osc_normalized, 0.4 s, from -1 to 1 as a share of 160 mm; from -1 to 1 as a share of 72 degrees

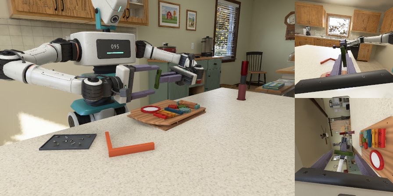R 476 -34 168, 1 100 0, -25 0 -97, 93. L 478 2 169, -1 -100 0, -97 1 26, 16. Base. Camera 1026 -543 283, -73 63 -25, 66 75 -2

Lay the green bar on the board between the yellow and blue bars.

[-0.003, 0.057, 0.003, 0.000, 0.000, 0.000, -0.61, 0.000, 0.000, 0.000, 0.000, 0.000, 0.000, 1.00, 0.000, 0.000, 0.000]
